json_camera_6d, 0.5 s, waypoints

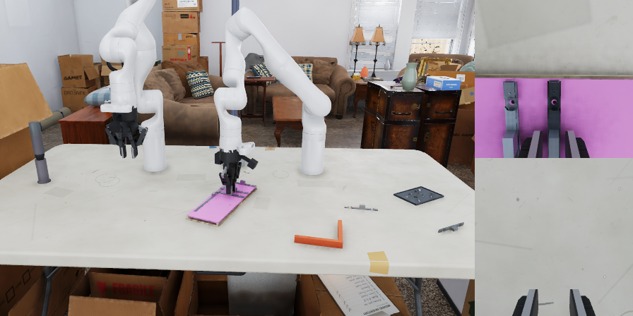R -346 -25 1231, 0 94 34, -99 -4 11, 26. L -23 100 1342, 0 94 34, -41 31 -86, 19. Camera 585, 0 -94 -33
{"right": {"position": [-0.346, -0.025, 1.231], "rotation": [-0.112, 0.335, -0.935, -0.994, -0.037, 0.106], "gripper": 0.026}, "left": {"position": [-0.023, 0.100, 1.342], "rotation": [0.910, 0.143, -0.390, -0.415, 0.308, -0.856], "gripper": 0.019}}

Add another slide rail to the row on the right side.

{"right": {"position": [-0.346, -0.025, 1.231], "rotation": [-0.112, 0.335, -0.935, -0.994, -0.037, 0.106], "gripper": 0.026}, "left": {"position": [0.029, 0.062, 1.318], "rotation": [0.920, 0.137, -0.368, -0.393, 0.307, -0.867], "gripper": 0.026}}
